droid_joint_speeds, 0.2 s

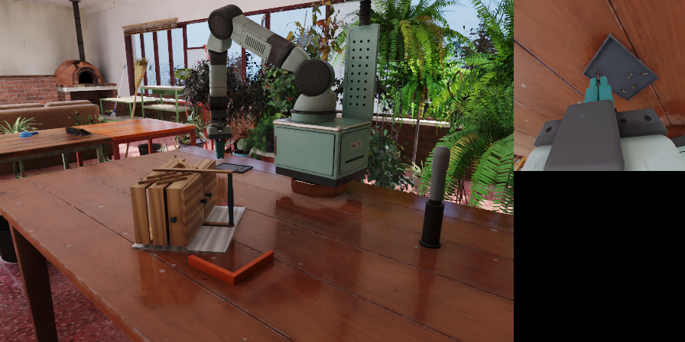R joints 65 55 -24 111 49 28 -9, 53 -458 817, 2 4 -100, -89 45 0, 6. Camera 1039 682 1165, -70 -66 -27, -68 73 -1

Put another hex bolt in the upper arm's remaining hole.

[-0.46, -0.14, -0.19, -0.10, -0.25, 0.72, 0.56, 1.00]
